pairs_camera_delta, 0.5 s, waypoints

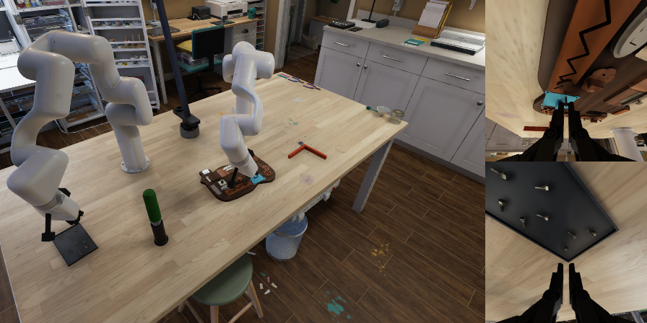R -585 196 957, -2 56 83, -100 -2 -1, 8. L 25 48 1152, 24 44 87, -83 -37 42, 6. Camera 826, 2 -78 -63

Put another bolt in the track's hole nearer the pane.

R: position x=+0 y=+0 z=+0 grip=+1 | L: position x=-1 y=+3 z=+1 grip=-6
